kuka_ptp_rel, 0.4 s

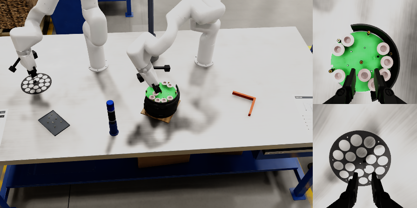R joints -65 -2 -7 147 0 35 -24, 183 -688 81, 0 0 -100, -73 -68 0, 26. L joints 20 26 35 96 -27 84 160, 427 -5 170, -2 39 -92, 99 13 4, 36. Camera 1558 -116 1337, -65 7 -75, 8 100 2

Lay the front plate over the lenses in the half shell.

L: PTP_REL {A1 0.12, A2 -0.39, A3 -0.01, A4 -0.76, A5 0.31, A6 0.97, A7 -0.41}
